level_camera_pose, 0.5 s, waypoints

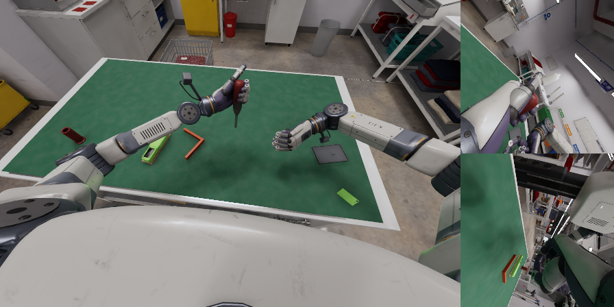R 163 494 348, -82 44 37, -41 0 -91, 0, tips 18 40 106, 19 53 108, 7 45 63, -10 43 56, -22 42 51. L 79 318 416, 96 -20 -21, -24 -11 -97, 0, tips 64 -97 78, 21 -36 83, 5 -30 73, -11 -29 68, -29 -45 77. Base. Head 9 60. Camera 657, 0 87 50, 100 0 0
R541624337418544537459500409000t500500500i500500500m500500500r500500500l500500500 L520579354596480479476489403000t500500500i500500500m500500500r500500500l500500500 B500500500 E500500

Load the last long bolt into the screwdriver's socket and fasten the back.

R531622340407524529471502404000t501507496i501493496l501499501 L530579341589480460459499409000t500501502i501499492m500497493r500498496l500500499 E499500
